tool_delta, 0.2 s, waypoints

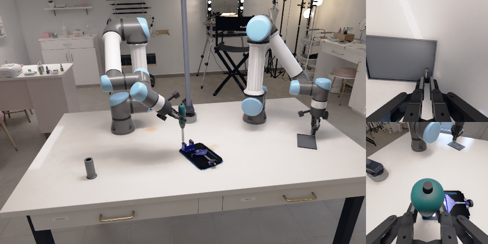R -27 581 1247, 64 66 40, 53 0 -85, 35. L 712 743 1377, 0 100 0, 25 0 97, 10. Camera 785, -1 44 90, 100 3 0

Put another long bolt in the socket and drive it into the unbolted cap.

R499500501500500500490 L500500500
